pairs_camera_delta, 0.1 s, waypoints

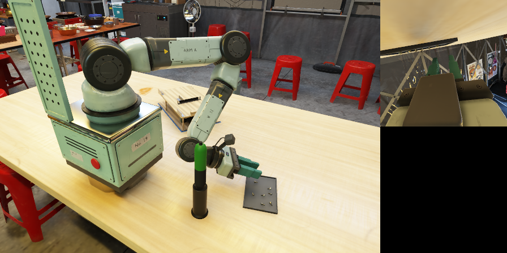R 203 136 798, 93 31 19, 0 -52 85, 27. Camera 579, -1 -86 -51

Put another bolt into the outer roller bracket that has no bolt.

position x=-2 y=+9 z=-1 rotation rx=-0.8 ry=+0.6 rz=-0.4
